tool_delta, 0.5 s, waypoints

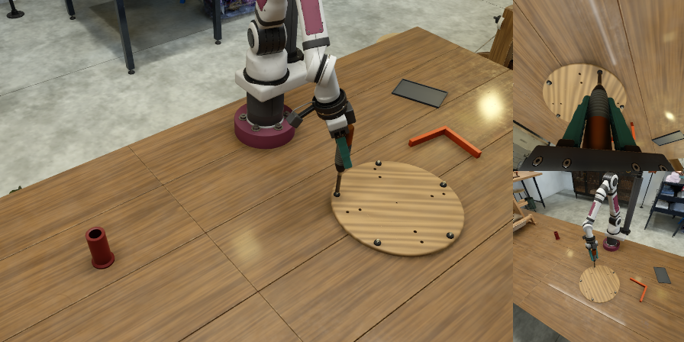R 203 736 871, 31 95 4, -12 0 99, 32. Camera 867, 0 67 75, 100 -1 0

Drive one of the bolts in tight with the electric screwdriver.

R502500506500500500468
